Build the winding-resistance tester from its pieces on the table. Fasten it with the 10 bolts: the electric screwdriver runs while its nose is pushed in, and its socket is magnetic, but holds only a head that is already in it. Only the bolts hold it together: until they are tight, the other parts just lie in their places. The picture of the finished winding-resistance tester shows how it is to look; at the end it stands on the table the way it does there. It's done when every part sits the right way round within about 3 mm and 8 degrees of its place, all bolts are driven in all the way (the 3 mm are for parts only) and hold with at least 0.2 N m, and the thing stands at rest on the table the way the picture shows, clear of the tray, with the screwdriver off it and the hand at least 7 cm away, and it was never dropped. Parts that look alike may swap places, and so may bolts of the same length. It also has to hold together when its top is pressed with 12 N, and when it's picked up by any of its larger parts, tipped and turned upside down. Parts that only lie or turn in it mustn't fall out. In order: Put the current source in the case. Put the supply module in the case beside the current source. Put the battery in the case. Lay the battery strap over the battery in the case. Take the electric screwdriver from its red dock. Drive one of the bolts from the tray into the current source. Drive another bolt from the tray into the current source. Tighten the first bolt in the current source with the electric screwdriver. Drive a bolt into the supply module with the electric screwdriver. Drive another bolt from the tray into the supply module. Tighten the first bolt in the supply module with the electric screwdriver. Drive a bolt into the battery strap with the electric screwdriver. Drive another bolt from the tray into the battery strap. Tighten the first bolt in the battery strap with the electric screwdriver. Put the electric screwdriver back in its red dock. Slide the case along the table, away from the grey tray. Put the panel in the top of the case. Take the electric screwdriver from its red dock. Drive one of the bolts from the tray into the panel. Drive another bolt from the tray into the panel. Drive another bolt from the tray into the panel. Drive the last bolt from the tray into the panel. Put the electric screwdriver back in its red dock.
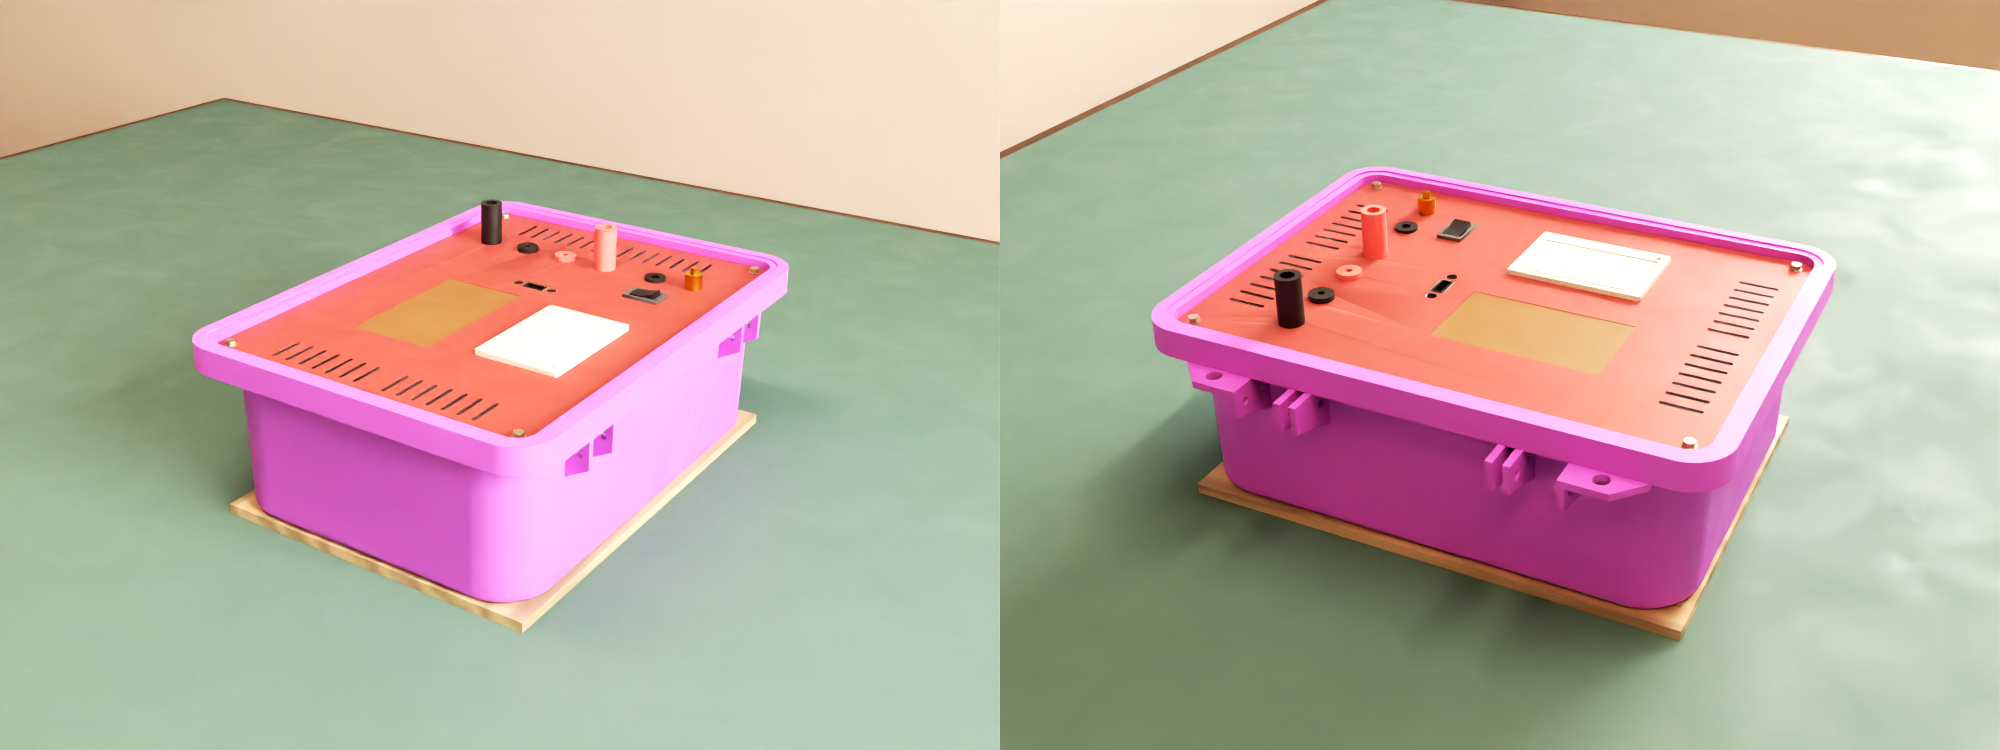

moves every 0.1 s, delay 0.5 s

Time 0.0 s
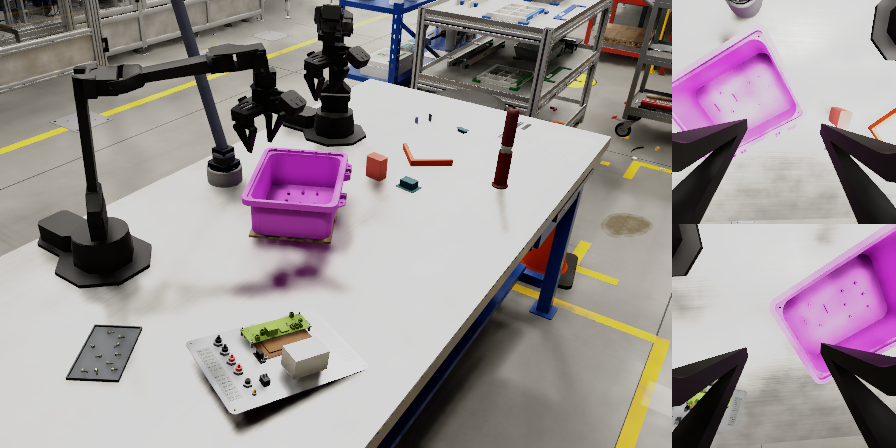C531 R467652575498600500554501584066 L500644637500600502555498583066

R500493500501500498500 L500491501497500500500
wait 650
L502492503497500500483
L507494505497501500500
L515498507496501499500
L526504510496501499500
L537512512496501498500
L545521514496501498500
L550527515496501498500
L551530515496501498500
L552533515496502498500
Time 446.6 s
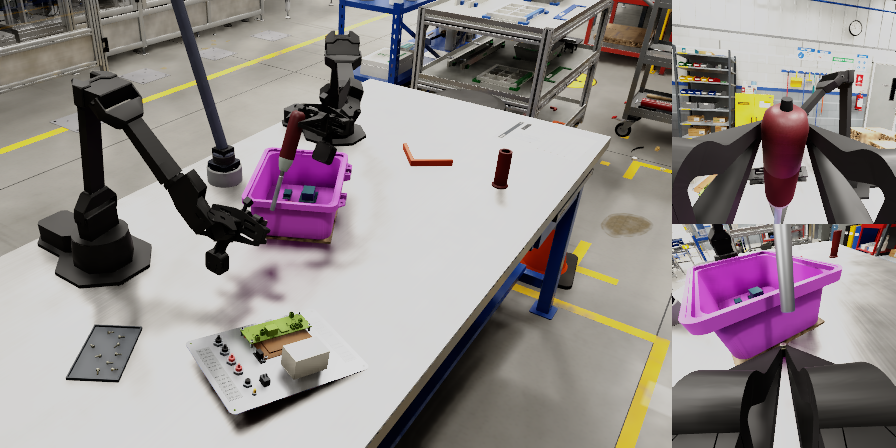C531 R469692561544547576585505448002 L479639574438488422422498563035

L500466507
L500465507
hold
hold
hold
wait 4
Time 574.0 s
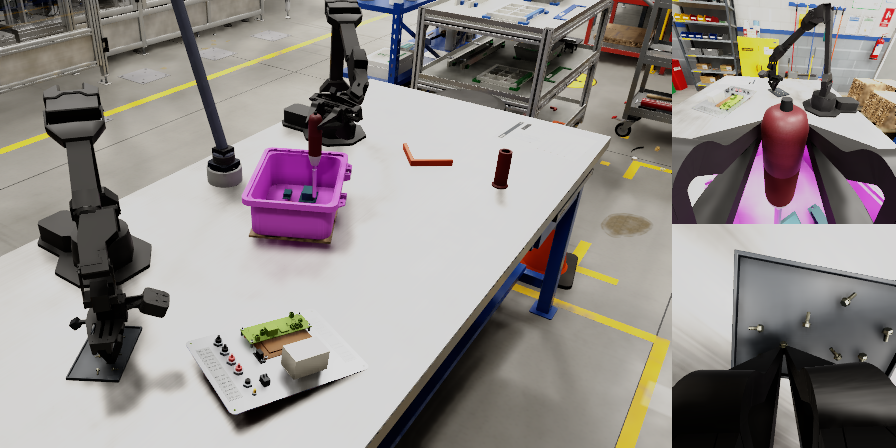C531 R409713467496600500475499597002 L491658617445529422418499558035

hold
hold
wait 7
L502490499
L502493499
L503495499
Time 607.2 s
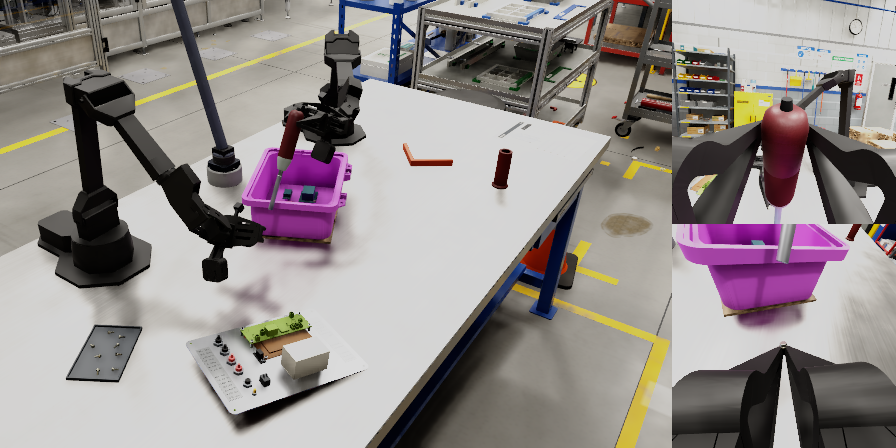C531 R467695551540563566590485460002 L479639575438489423422498563035

R506487502500500497500
hold
hold
hold
hold
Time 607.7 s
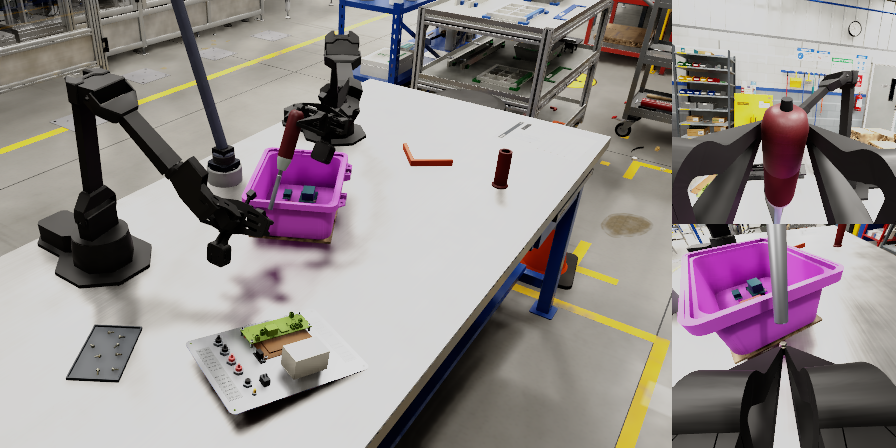C531 R470691561540557572586502450002 L479638574438488423422498563035

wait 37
R504490501
hold
hold
hold
hold
hold
hold
hold
hold
hold
hold
hold
R504490501
hold
hold
hold
hold
hold
hold
hold
hold
hold
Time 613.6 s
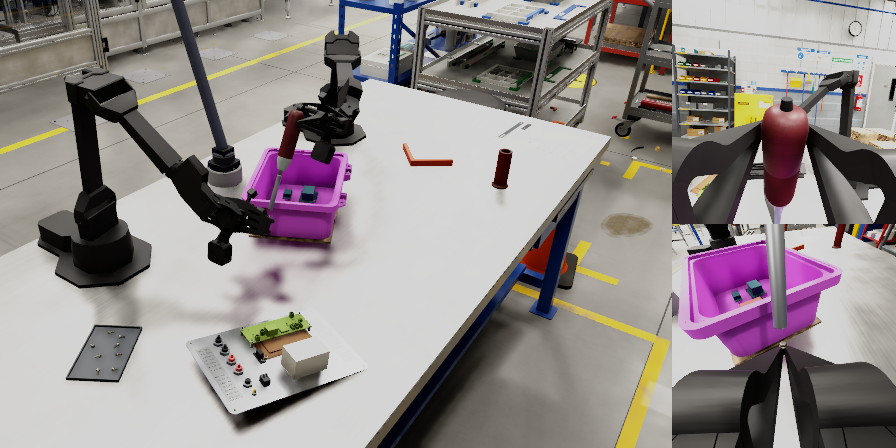C531 R471690561541556572586502450002 L479638574438488423422498563035

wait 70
R504489502 L499468507
R504486503 L499471506
R505483505 L499474506495501501500
R506481506 L499477505496501501500
R506482506 L499478505
L499478505
hold
R505488501
hold
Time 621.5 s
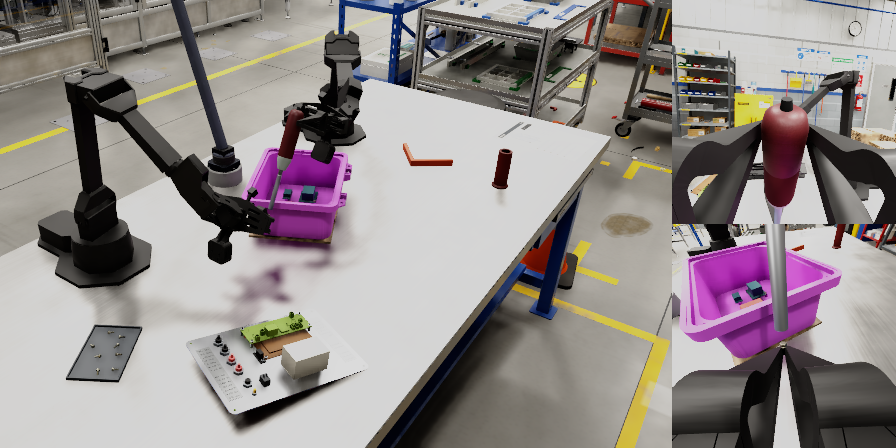C531 R471689561541556572586503449002 L479638574438488423422499563035

hold
hold
hold
hold
R505490499
R505492497
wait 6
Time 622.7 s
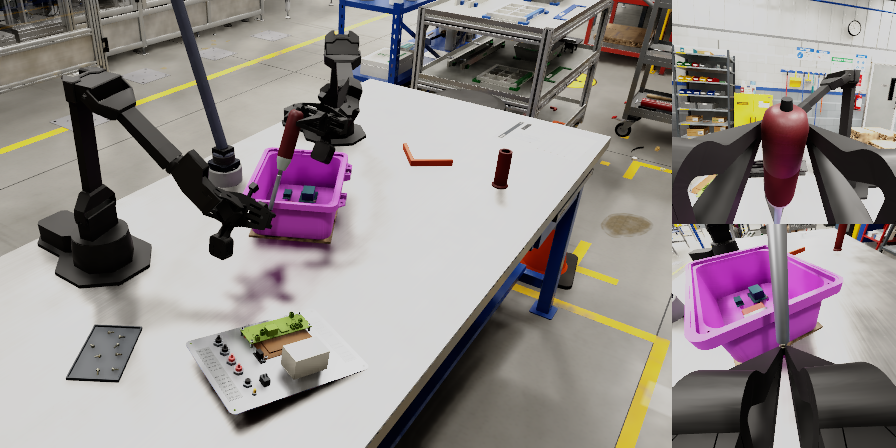C531 R471687562540556572586502450002 L479638575438488423422499563035

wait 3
R505492498
R504491499
R504490500
R503489502
R504487502
R504484502
R505481502
R507478502
R509476503
R509473503
R509473504
hold
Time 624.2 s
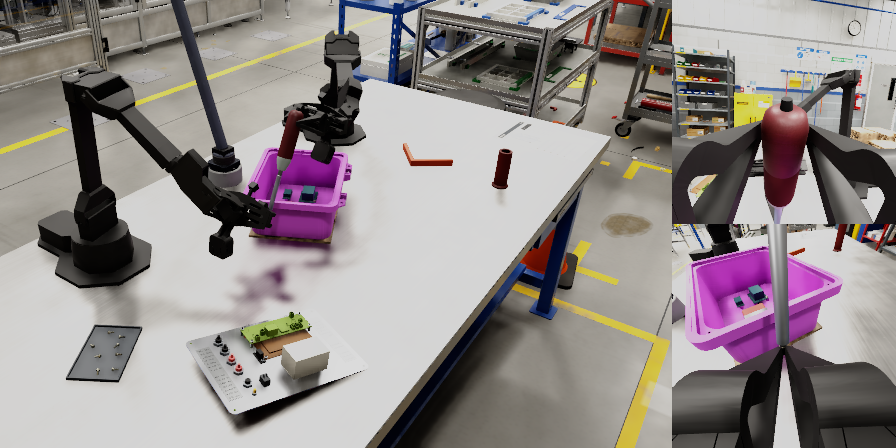C531 R471687562540557572586503450002 L479638575438488423422498563035

hold
hold
hold
hold
hold
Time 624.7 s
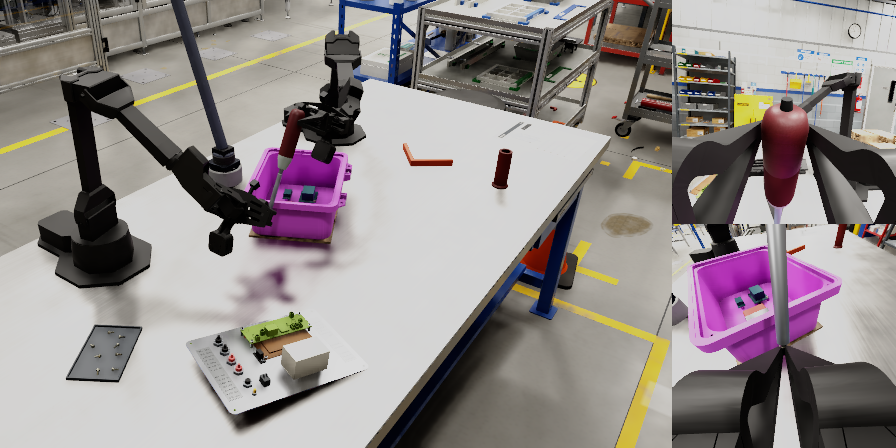C531 R471686562539558571586504449002 L480638575438487423422497563035

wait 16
R508477504
R508476505
R508475505
R509475505
R509474505
hold
R509475506
hold
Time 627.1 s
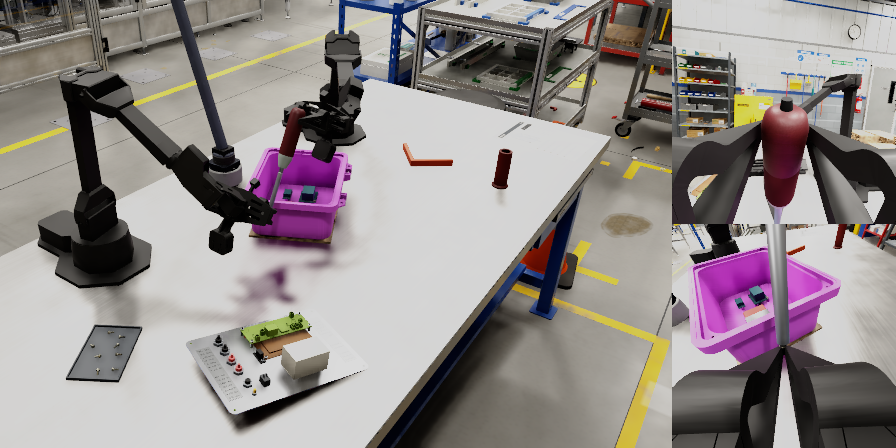C531 R471685562539558571586504449002 L480637575438486423422498563035

hold
hold
hold
hold
hold
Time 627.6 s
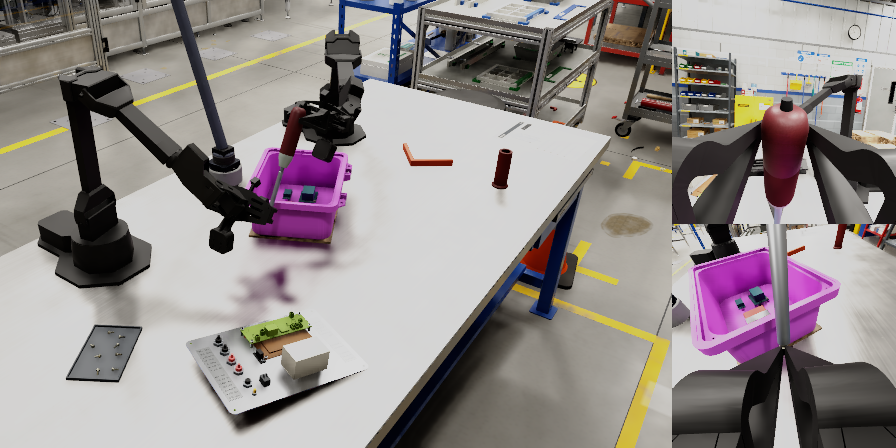C531 R472685562539558571586504449002 L480637575438486423422498563035

hold
hold
hold
hold
hold
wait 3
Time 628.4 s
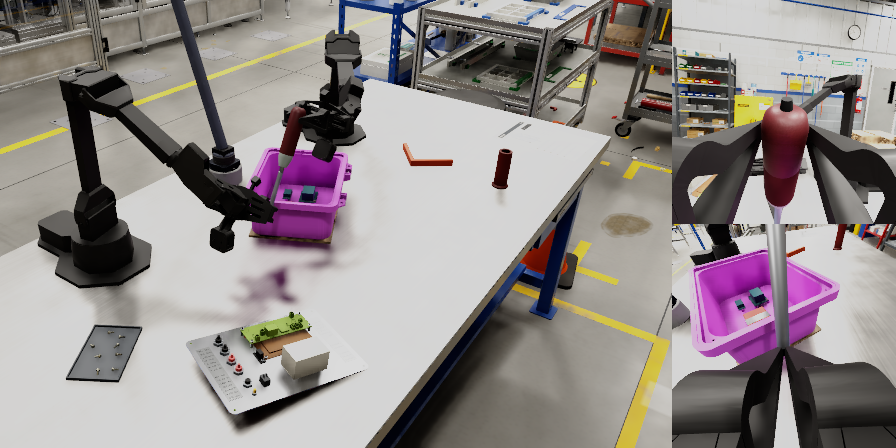C531 R472684562539558571586504450001 L480637575438486423422498563035

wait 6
R507482503501500495517
R505489501500500497500
R504493500500500498500
R504494499
hold
R503495499
hold
hold
hold
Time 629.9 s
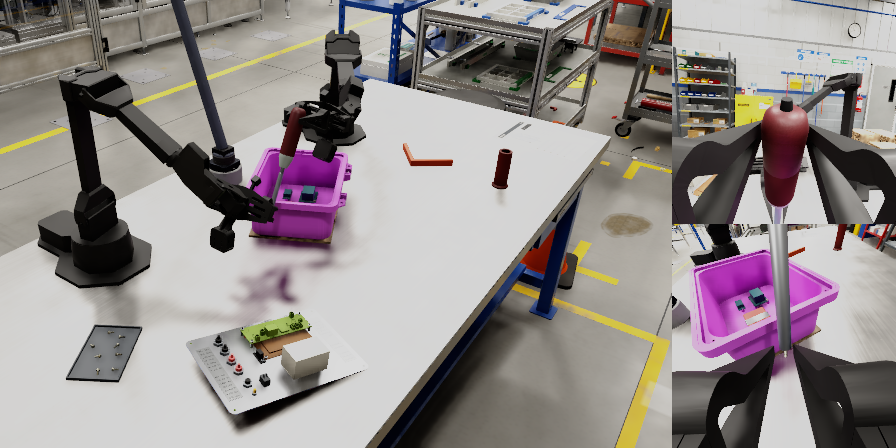C531 R472684562539558571586504450018 L480637575438487423422499563035

hold
hold
hold
hold
hold
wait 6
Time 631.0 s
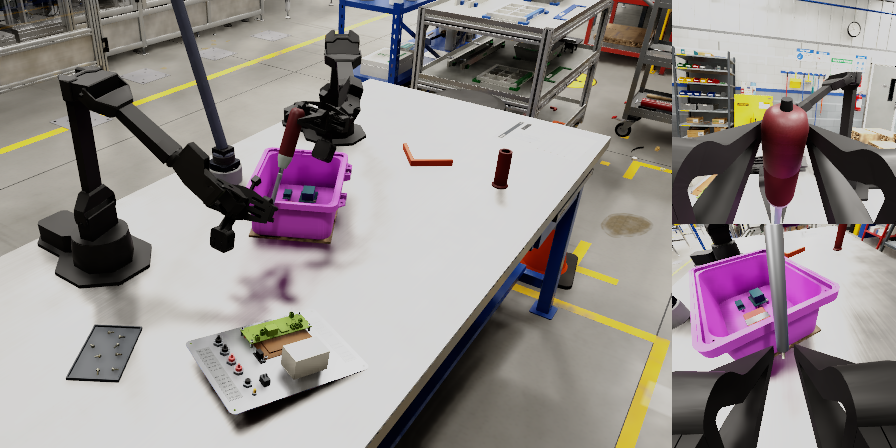C531 R472684562539558571586504450018 L479637575438487423422499563035

hold
hold
hold
hold
hold
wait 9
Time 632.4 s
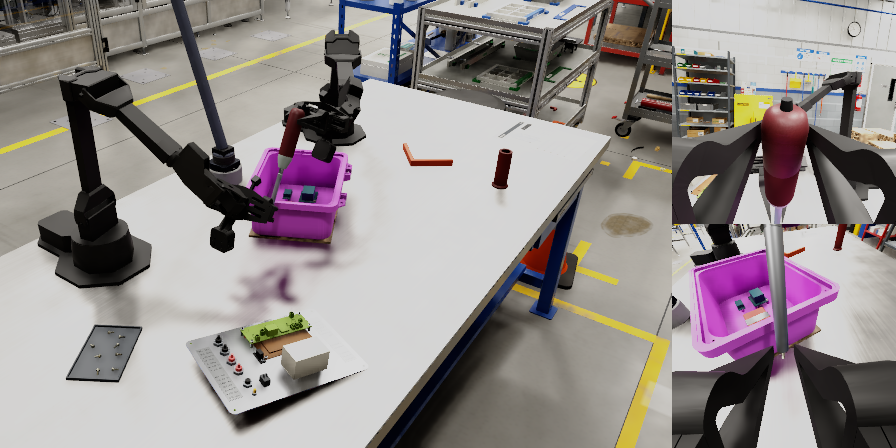C531 R472684562539558571586504450018 L479637575438487423422499563035

hold
hold
hold
hold
hold
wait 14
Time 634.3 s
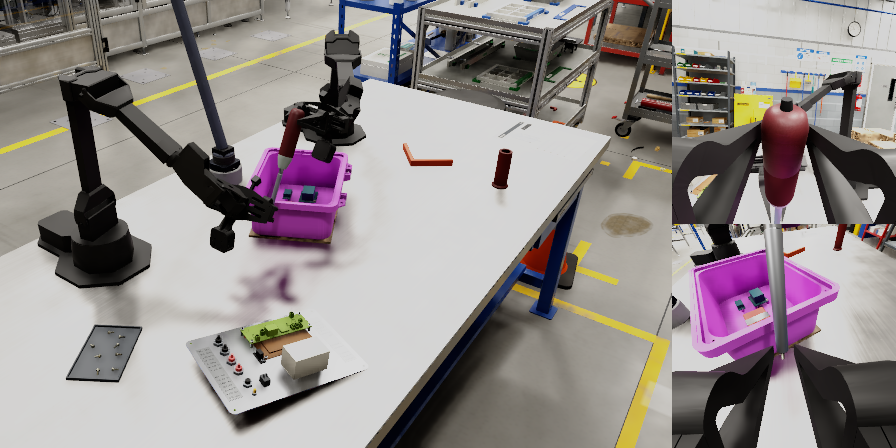C531 R472684562539558571586504450018 L479638575438487423422499563035

hold
hold
hold
hold
hold
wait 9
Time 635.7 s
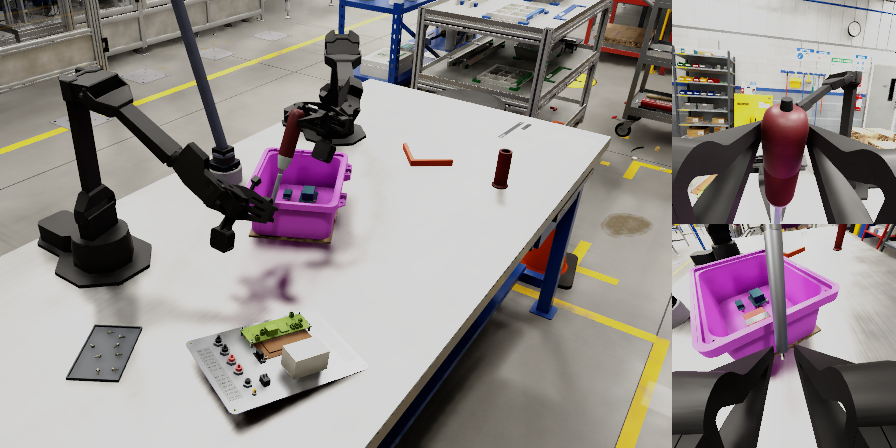C531 R472684562539558571586504450018 L479638575438488423422499563035

hold
hold
hold
hold
hold
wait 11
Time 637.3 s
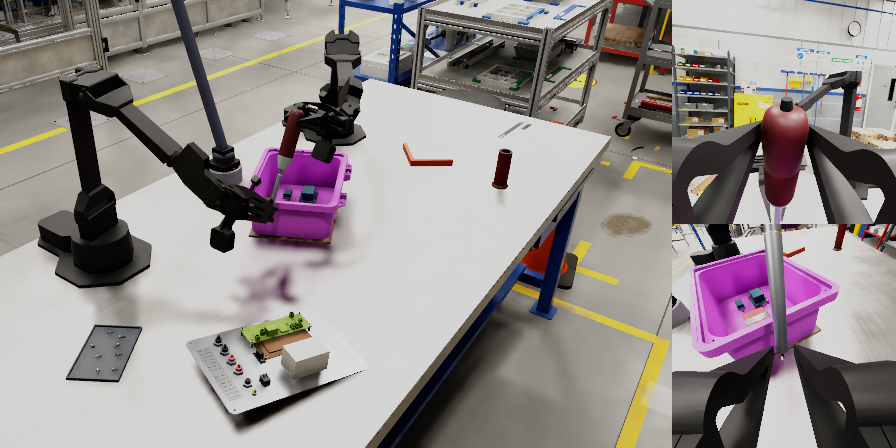C531 R472684562539558571586504450018 L479638575438488423422498563035

hold
hold
hold
hold
hold
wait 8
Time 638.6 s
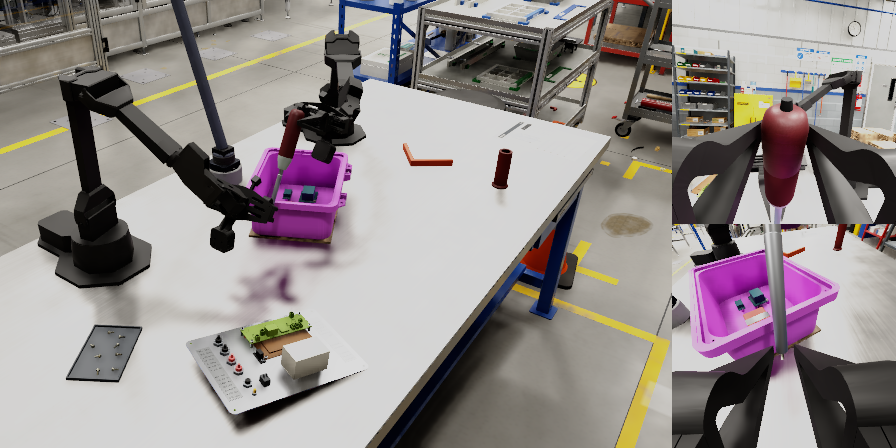C531 R472684562539558571586504450018 L479638575438488423422498563035

hold
hold
hold
hold
hold
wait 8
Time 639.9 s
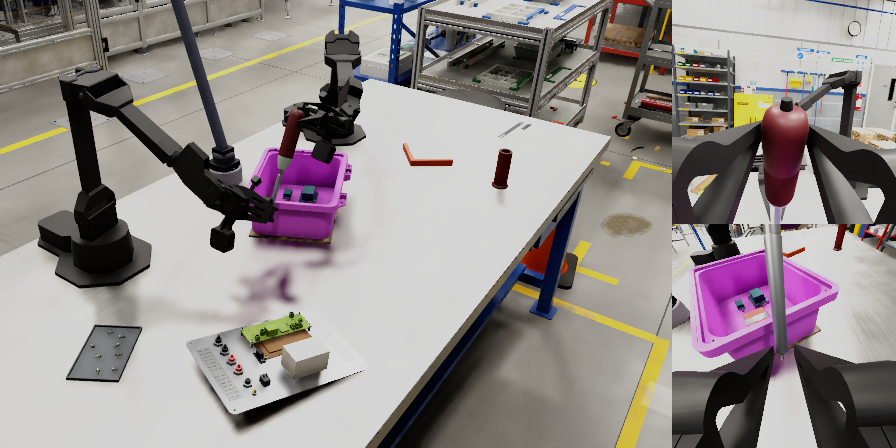C531 R472684562539558571586504450018 L479638575438488423422498563035

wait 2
R503494499
R503490496500501497500 L498475505
R503485491 L498471506495501501500
R501481484
R497477477498502497500 L499469506
R493478469496503497500 L500462510493500501500
R488483462493503498492 L502454516
R483494453489504499500 L503449526495500499500
R478505446485505501500 L503444537497500497500
R474511440483506503500 L503444551500501495500
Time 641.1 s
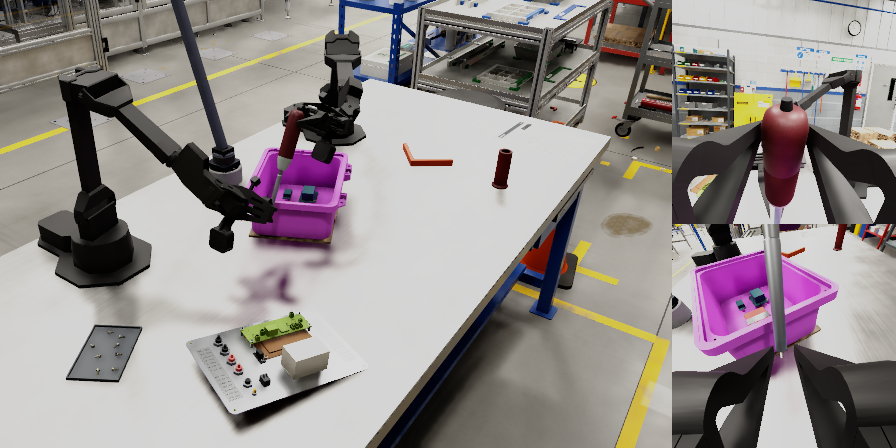C531 R471683561539558572586505450018 L479638575438488423422498563035

R470515438481506504500 L504449561502500494500
R469516437480506505500 L504456570505500492500
R468517436480506506500 L504461574505500492500
R467518437481505507500 L504469576506499491500
R465520438482505509500 L504477575506499491500
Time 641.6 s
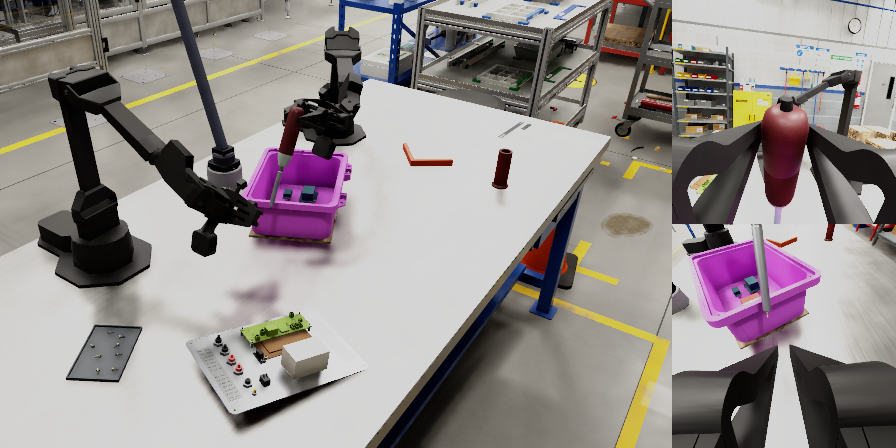C531 R465681547540565564584501446010 L479636578437491423423498563035

R463520441483504510500 L504486573506499491500
R462520443484504511500 L503493569506499491500
R462518443484503511500 L503501561505499493500
R463516441483503510500 L503508550504499494500
R460514440483502511500 L503518535503500496500
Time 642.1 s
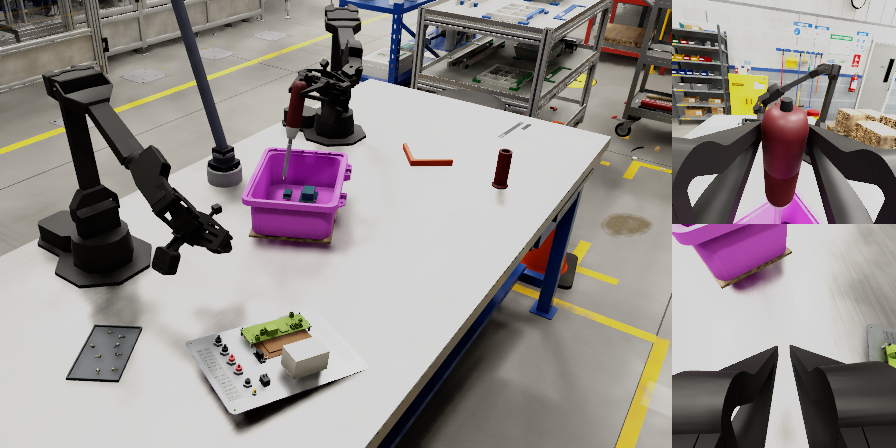C531 R452690524537582544580496440010 L481630601436507423423498564035

R457514441483501511500 L503526521502500499500
R453514443485501512500 L502527511500500500500
R451514444486500512500 L500524506499500501500
R453514448487500512500 L500522503
R456513452487499511500 L500521501
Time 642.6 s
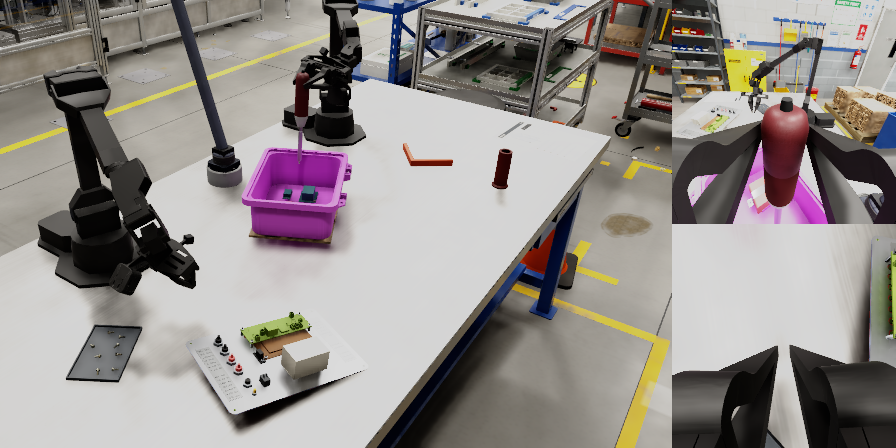C531 R436698503524594525577497437010 L483634625438525425423499563035

R465509462489499509500 L500515500
R474505470492499507500 L499508500
R484501480494499504500
L499495499498500502500
R498496490
